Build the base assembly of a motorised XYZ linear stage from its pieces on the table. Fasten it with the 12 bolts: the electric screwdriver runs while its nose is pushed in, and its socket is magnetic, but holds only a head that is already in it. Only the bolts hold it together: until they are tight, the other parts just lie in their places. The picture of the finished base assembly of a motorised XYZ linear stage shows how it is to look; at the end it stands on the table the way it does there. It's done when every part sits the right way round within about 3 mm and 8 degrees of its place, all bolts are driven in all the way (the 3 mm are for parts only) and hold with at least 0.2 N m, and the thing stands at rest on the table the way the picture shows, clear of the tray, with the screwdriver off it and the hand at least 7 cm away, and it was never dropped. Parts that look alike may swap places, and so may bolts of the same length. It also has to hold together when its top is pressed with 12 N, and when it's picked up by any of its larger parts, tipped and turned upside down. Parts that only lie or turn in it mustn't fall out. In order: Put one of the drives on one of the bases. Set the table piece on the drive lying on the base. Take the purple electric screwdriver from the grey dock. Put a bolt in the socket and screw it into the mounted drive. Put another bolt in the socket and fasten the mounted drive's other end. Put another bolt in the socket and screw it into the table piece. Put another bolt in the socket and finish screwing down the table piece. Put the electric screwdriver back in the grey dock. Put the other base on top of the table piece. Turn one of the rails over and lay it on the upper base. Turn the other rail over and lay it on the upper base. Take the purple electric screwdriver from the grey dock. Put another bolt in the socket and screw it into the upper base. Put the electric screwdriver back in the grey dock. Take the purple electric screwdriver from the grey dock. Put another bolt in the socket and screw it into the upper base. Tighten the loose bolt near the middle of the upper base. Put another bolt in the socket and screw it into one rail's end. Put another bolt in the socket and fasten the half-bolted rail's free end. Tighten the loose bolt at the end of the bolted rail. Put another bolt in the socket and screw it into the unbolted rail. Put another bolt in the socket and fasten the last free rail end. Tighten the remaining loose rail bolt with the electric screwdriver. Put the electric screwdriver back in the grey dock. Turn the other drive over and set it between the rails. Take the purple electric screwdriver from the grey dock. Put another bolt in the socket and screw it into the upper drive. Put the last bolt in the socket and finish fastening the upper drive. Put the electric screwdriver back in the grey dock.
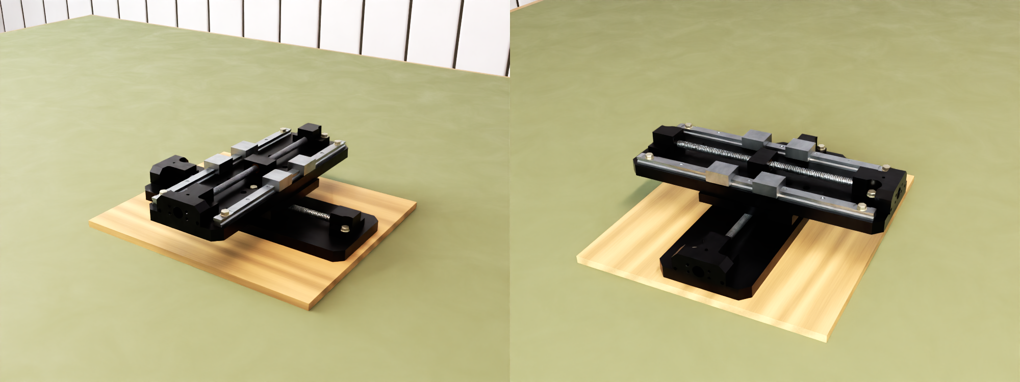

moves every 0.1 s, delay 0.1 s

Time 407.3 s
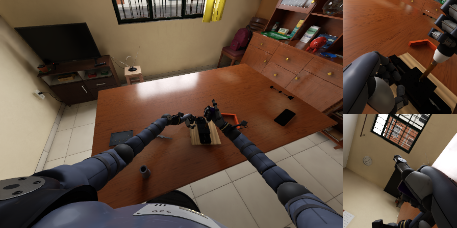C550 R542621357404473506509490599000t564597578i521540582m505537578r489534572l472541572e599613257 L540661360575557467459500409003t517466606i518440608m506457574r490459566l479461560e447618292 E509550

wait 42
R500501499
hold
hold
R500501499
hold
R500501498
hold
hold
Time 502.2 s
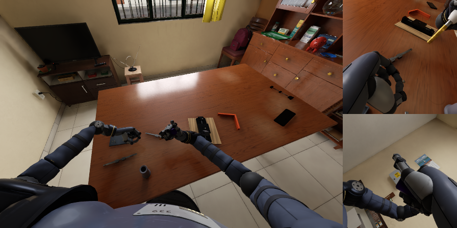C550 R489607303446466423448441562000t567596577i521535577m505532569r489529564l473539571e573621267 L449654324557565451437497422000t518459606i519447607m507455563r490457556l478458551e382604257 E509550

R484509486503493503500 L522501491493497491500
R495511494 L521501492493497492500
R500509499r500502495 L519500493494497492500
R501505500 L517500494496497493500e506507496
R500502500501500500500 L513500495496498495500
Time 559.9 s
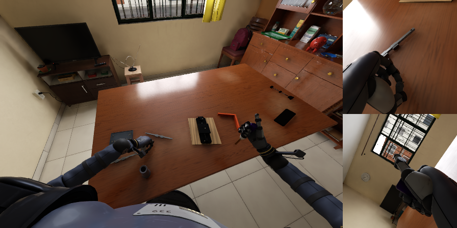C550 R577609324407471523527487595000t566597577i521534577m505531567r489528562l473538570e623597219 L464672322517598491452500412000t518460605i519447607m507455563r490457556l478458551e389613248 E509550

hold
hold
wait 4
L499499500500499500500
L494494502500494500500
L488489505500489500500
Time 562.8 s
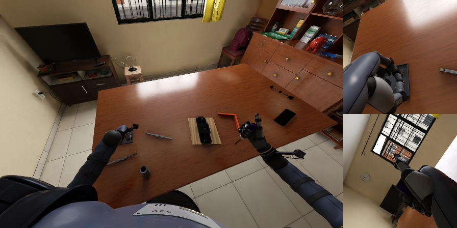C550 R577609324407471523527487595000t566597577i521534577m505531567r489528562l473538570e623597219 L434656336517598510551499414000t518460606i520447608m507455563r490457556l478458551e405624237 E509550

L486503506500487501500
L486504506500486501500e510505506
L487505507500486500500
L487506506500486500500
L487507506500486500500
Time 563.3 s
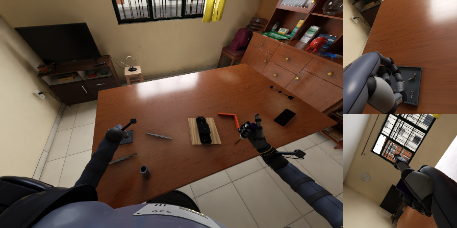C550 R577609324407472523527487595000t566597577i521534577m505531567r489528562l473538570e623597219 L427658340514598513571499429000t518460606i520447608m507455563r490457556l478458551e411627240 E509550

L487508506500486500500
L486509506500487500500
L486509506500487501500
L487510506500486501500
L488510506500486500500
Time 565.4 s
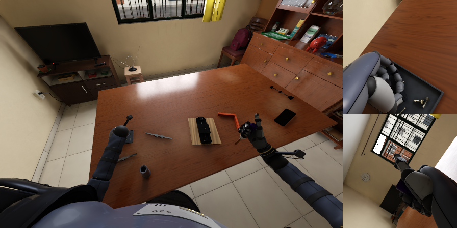C550 R577609324407471523527487595000t566597577i521534577m505531567r489528562l473538570e623597219 L414673346507598518594499466000t518460605i519447607m507455563r490457556l478458551e423631248 E509550

Lt501497499i501503498
L500500500t500499500i500501500
Lt500501500i500499500
Lt500503500i500498500
Li500498500
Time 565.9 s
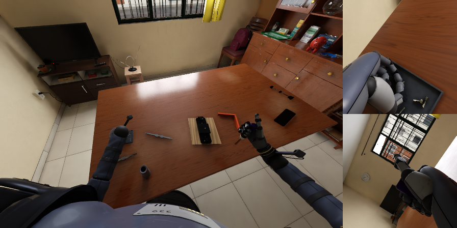C550 R577609324407471523527487595000t566597577i521534577m505531567r489528562l473538570e623597219 L414673346507598518594499466000t518460605i519447607m507455563r490457556l478458551e423631248 E509550

Li499497500m500501503r500501502l500501502
Lt499503500i499495500m500502507r500503504l500501503
Lt499503501m500502507r500502506l501502505
Li499497501m499501507r500501503l500501503
Lm499500505r500500502l501502503
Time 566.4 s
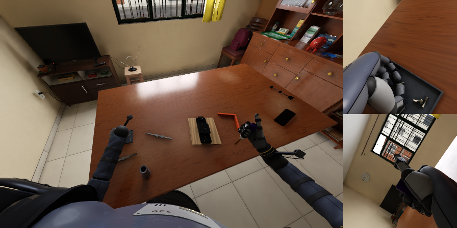C550 R577609324407471523527487595000t566597577i521534577m505531567r489528562l473538570e623597219 L414673346507598518594499466001t518465606i519441607m507457569r490460561l479460555e423631248 E509550

Lt500501500m500500502r500500502l500502503
Lm500499502
L500499500r500500502l500500502
L499494499r500500502
L499489497r500500502
L497486493r500500502
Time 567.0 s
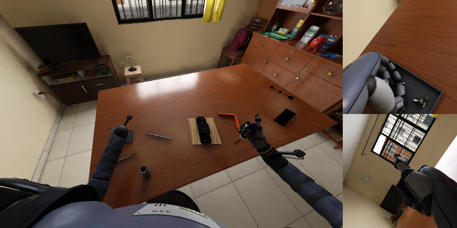C550 R577609324407471523527487595000t566597577i521534577m505531567r489528562l473538570e623597219 L414673346507598518594499466003t518466606i518440608m506457574r490460564l478461559e423631248 E509550

L497485491
L497488493
L498493496
hold
hold
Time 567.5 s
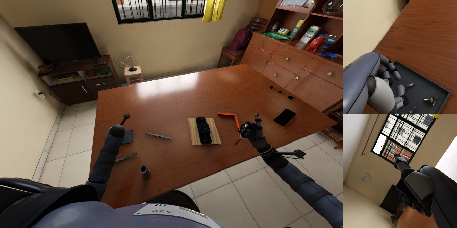C550 R577609324407471523527487595000t566597577i521534577m505531567r489528562l473538570e623597219 L413666342507598518594499466003t518466606i518440608m506456574r490460566l479461559e422631245 E509550

hold
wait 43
L500499500500505500500
L500498501500517500500
L499498502500526500500e466488487
L499497502500529500500
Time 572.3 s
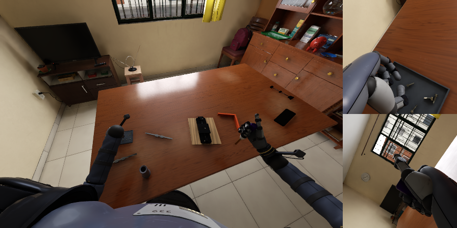C550 R577609324407471523527487595000t566597577i521534577m505531567r489528562l473538570e623597219 L413666343509598517590499456003t518466606i518440608m506456574r490460566l479461559e418630244 E509550

L500496503500530500500
L500497503501530499500
L500497503501530499500
L500498503500530500500
L500498503500529500500e459469507
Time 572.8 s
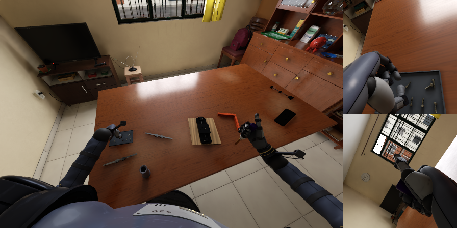C550 R577609324407471523527487595000t566597577i521534577m505531567r489528562l473538570e623597219 L413665344516598511559500419003t518466606i518440608m506456574r490460566l479461559e398620239 E509550

L500499503500529499500
L500499503500530499500
L501499503500530499500
L501499504500530499500
L500499504500529499500
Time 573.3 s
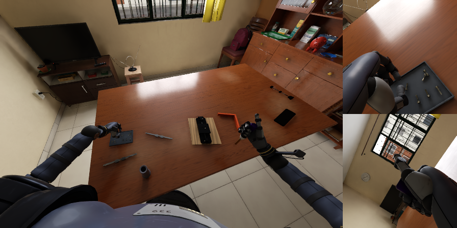C550 R577609324407471523527487595000t566597577i521534577m505531567r489528562l473538570e623597219 L414664345519598500502499400003t518466606i518440608m506456574r490460566l479461559e379602246 E509550

L499499504500529500500e490480523
L500500503500529500500
L501500503500530499500
L501500504500530499500
L502500503501530499500
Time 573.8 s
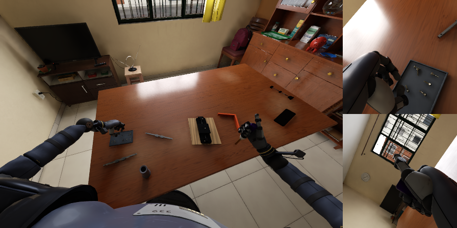C550 R577609324407472523527487595000t566597577i521534577m505531567r489528562l473538570e623597219 L414664347516598489451499413003t518466606i518440608m506456574r490460566l479461559e374594258 E509550

L502500503501530500500
L502501503500529500500
L502501503500529500500
L502501502500530500500
L502501503500530500500
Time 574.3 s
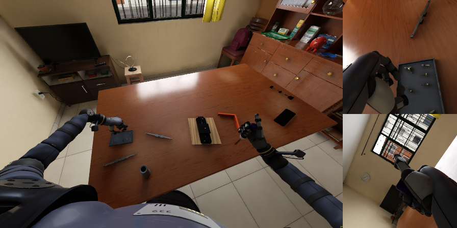C550 R577609324407472523527487595000t566597577i521534577m505531567r489528562l473538570e623597219 L415664348509598483413500451003t518466606i518440608m506456574r490460566l479461559e382599272 E509550

L502502503500529501500
L502503502500529501500
L501503502500528500500
L501502502500525500500
L501501501500520501500
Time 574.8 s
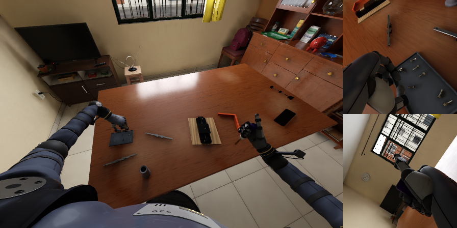C550 R577609324407471523527487595000t566597577i521534577m505531567r489528562l473538570e623597219 L415666349500598481400500499003t518466606i518440608m506456574r490460566l479461559e392599288 E509550

L501501501500514501500
L500501501500508500500
hold
hold
hold
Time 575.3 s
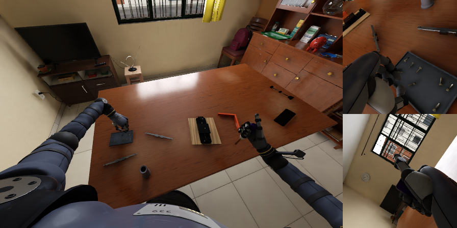C550 R577609324407471523527487595000t566597577i521534577m505531567r489528562l473538570e623597219 L415666350495598482404500526003t518466606i518440608m506456574r490460566l479461559e398598295 E509550

hold
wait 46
L499503497
L498510492500500501500
L497514491
L498514493
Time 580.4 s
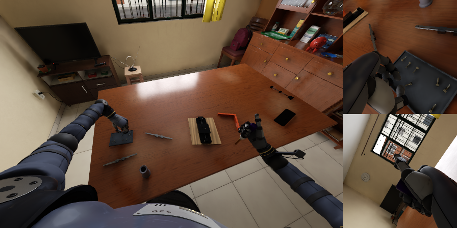C550 R577609324407471523527487595000t566597577i521534577m505531567r489528562l473538570e623597219 L415668349494598482403499526003t518466606i518440608m506456574r490460566l479461559e397598293 E509550

L499511496
L500508498
L501505500
hold
L500501500
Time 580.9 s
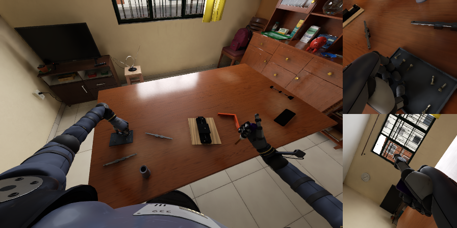C550 R577609324407471523527487595000t566597577i521534577m505531567r489528562l473538570e623597219 L415674347494598482403499526003t518466606i518440608m506456574r490460566l479461559e398600293 E509550

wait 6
Li500499500
hold
hold
hold
Lt500500501i500500501
hold
hold
L499501499
hold
Li500501500
Lt500497498i500504498m500500499r500500499l500500499
Lt501495497i501506497m500500497r500500497l501500497
Lt501494497i501506497
Lm500500497r500500497l501499497
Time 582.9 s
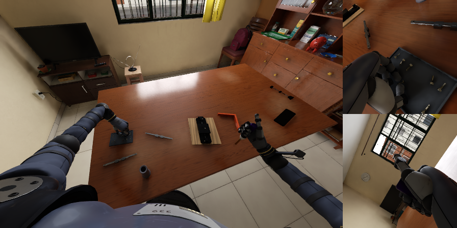C550 R577609324407471523527487595000t566597577i521534577m505531567r489528562l473538570e623597219 L414674347494598482403499526000t518463605i519443606m506456572r490460565l479461558e398600293 E509550

Li500502500m500500497r500500497l501499498
L500500500t500498500i500502500m500500497l500500498
Lt500497499i501503499m500500497r500500497l500500498
L500501500t500496499m500500497l500500498
Li501503499m500500497r500499497l500499498
